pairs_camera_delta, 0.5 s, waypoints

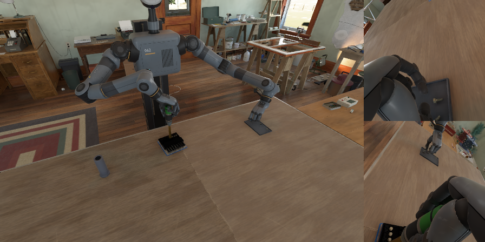R -62 -37 941, 2 80 60, 99 -10 11, 26, tips 17 17 124, 24 58 125, 6 60 124, -14 43 56. L 465 -4 1150, 1 80 60, 67 -45 59, 4, tips 17 -31 107, 25 -61 109, 6 -44 75, -13 -40 66. Base. Camera 722, -2 -80 -60

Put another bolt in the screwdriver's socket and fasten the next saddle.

R: position x=-1 y=+4 z=+3 rotation rx=+0.2 ry=-0.1 rz=+0.1 grip=-15 thumb thumb_x=+5 thumb_y=+31 thumb_z=-8 index index_x=+0 index_y=-12 index_z=-4 middle middle_x=+0 middle_y=-17 middle_z=-9 ring ring_x=+0 ring_y=+0 ring_z=+0 | L: position x=+0 y=+0 z=+0 grip=-1 thumb thumb_x=+0 thumb_y=+0 thumb_z=+0 index index_x=+0 index_y=+0 index_z=+0 middle middle_x=+0 middle_y=+0 middle_z=+0 ring ring_x=+0 ring_y=+0 ring_z=+0 | base forward=+0 left=+0 turn_left=+0.0
